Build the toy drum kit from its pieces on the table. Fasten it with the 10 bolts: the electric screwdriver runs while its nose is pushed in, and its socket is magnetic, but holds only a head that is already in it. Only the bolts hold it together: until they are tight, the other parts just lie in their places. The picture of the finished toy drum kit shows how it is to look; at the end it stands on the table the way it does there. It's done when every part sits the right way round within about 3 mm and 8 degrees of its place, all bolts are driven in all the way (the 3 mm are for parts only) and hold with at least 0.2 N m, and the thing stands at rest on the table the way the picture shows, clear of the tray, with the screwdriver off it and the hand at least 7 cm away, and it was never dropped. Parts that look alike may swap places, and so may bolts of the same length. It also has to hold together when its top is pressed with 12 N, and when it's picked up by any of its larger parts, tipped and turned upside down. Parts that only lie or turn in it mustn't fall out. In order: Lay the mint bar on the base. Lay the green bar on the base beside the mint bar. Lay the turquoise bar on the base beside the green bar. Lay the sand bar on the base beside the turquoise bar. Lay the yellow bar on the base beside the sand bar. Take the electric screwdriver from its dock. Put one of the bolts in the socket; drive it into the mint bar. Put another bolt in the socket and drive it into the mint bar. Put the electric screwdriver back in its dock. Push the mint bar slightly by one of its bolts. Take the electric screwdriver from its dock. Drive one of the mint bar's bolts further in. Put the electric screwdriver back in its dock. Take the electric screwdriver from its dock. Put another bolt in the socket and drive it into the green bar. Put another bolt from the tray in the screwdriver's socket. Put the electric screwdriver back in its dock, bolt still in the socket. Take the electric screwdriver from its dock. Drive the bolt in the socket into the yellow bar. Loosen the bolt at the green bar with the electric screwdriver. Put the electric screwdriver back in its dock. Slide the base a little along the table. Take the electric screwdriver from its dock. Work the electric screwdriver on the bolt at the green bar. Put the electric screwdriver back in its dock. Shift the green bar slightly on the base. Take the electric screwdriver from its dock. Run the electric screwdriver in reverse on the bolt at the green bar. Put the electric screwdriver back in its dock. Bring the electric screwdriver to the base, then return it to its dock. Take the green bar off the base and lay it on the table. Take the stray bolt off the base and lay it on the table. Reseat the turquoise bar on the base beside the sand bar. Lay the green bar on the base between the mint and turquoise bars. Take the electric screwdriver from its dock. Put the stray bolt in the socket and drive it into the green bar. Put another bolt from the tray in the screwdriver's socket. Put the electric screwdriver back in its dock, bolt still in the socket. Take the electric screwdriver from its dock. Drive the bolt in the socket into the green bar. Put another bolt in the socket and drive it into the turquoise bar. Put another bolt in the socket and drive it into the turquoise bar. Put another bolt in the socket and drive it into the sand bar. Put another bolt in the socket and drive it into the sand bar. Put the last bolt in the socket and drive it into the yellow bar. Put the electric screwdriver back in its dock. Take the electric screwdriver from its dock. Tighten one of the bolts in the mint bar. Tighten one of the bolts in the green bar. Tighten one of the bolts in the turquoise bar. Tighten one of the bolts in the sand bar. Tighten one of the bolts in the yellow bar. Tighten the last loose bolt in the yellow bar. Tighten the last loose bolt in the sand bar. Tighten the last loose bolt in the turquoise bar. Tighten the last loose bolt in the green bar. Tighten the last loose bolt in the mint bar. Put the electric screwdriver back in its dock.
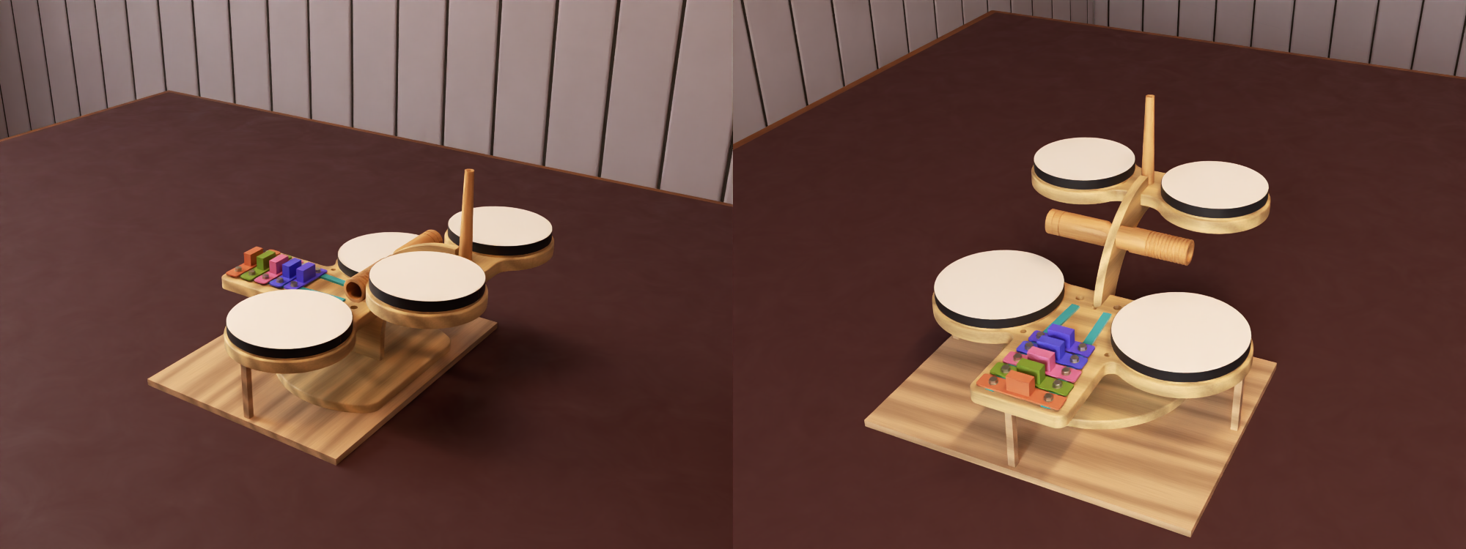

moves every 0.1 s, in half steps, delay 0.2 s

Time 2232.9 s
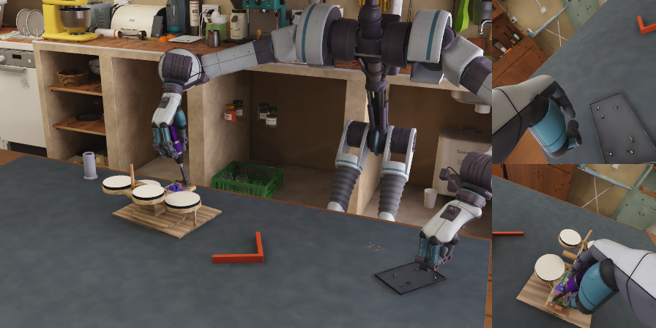C521 R446648659522598501448512416025t522534653i534580654m509580654e448617793 L609678541500600500578500562000t524456634i527428636m509446593e719626626

R500500500492470498500
R501498502492470498500t502526492
R498498501493470500500
R498500501493470500500i498486496m500489496
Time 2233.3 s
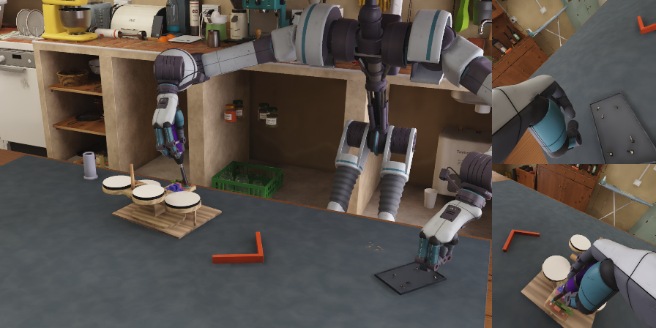C521 R446648658522597500468508406025t522535653i534580654m509580653e448616795 L609678541500600500578500562000t524456634i527428636m509446593e719626626

R499500498493470500500
R502500499494470499500
R501500497494470499500
R502500499493470500500t502525492i497487496
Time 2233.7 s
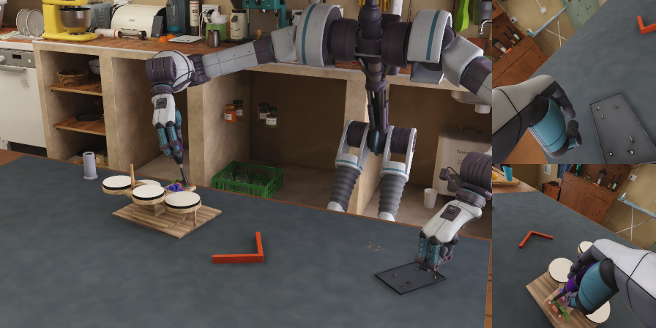C521 R446648658522598500489503401025t522535653i534580654m509580654e449618794 L609678541500600500578500563000t524456634i527428636m509446593e719626626

R500502500493470500500
R500500500494470499500i498487496
R499500498494470499500
R501500497494468499500
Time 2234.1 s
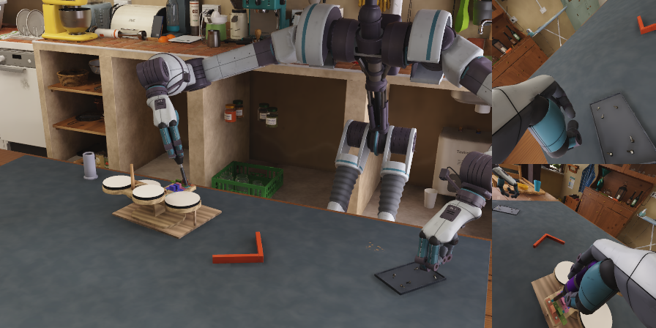C521 R446648658522597500514497401025t522534653i533580654m509580654e449622791 L609678541500600500578500563000t524456634i527428636m509446593e719626626

R502500499494468501500
R502500499496474500500
R500498500497486499500
hold
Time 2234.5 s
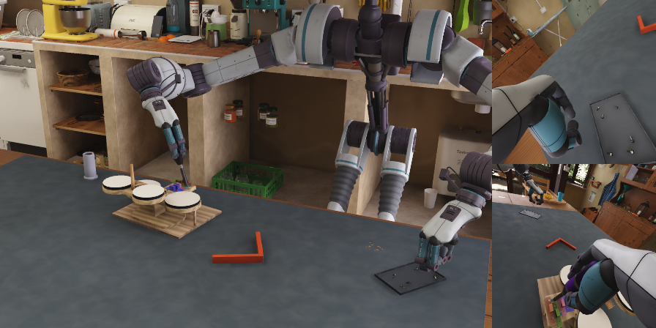C521 R446649658522598501533494406025t522535653i534580654m509580654e450626786 L609678540500600500578500563000t524456634i527428636m509446593e719626626

hold
hold
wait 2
Re514538484
hold
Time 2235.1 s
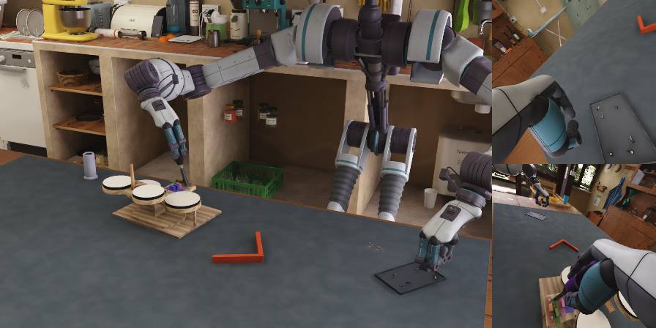C521 R446649658522598501534493406025t522535653i534580654m509580654e450627785 L609678540500600500578500563000t524456634i527428636m509446593e719626626

hold
hold
hold
hold
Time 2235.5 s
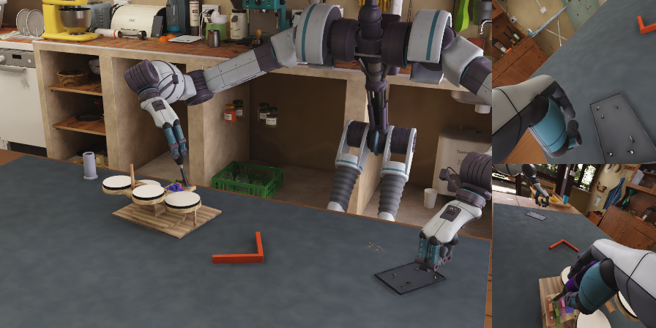C521 R446649658522598501534493406025t522535653i534580654m509580654e451631783 L609678540500600500578500562000t524456634i527428636m509446593e719626626

hold
hold
hold
hold
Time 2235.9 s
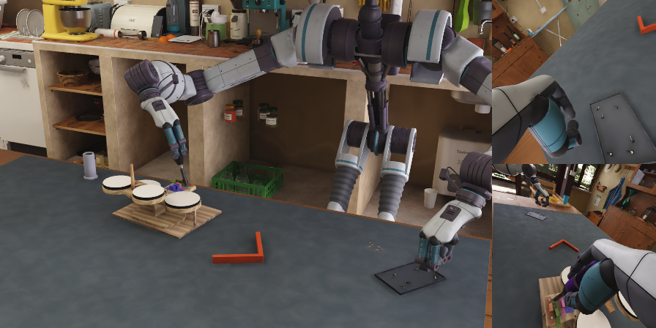C521 R446649658522598501534493406025t522535653i534580654m509580654e451631783 L609678540500600500578500563000t524456634i527428636m509446593e719626626

hold
hold
hold
R500498500500496500500
R501498502497490499500
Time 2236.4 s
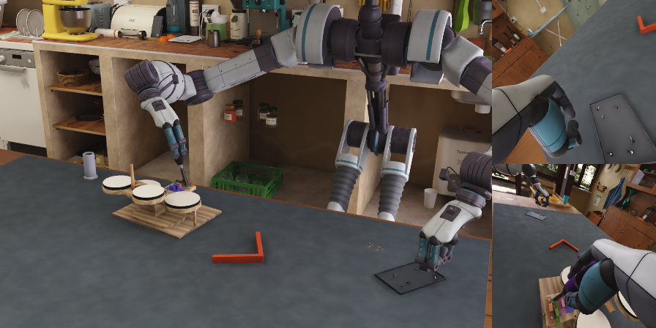C521 R446649658522598501534493406025t522535653i534580654m509580654e451631783 L609678541500600500578500562000t524456634i527428636m509446593e719626626

R500498500497486499500
R500496500497486499500
R499496498497486499500
R500496500498486501500
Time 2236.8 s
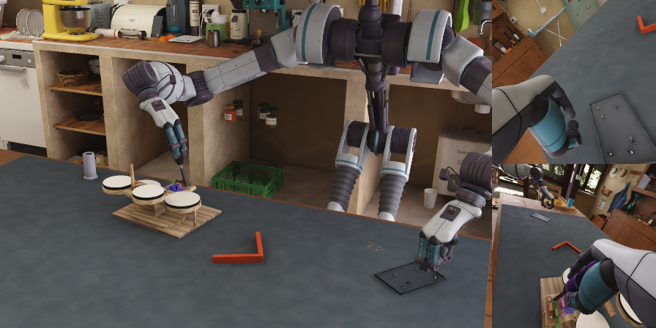C521 R446649658522597501542491410025t522535653i534580654m509580654e451632781 L609678541500600500578500563000t524456634i527428636m509446593e719626626

R500496500498486501500
R501496502497486499500
R500494500497486499500
R500494500497488499500
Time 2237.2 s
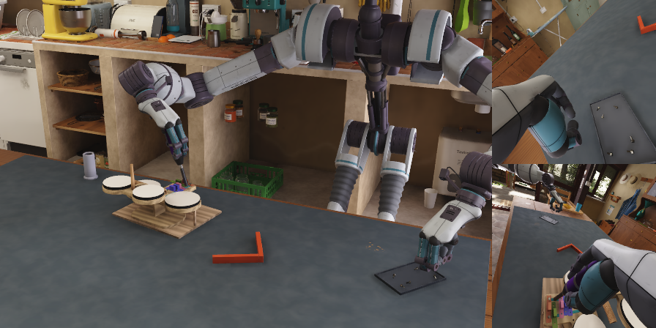C521 R446649658522598501551489414025t522535653i534580654m509580654e451633778 L609678540500600500578500563000t524456634i527428636m509446593e719626626

R500496500497488499500
R500496500496486500500
R500494500497486502500
R500494500498486501500
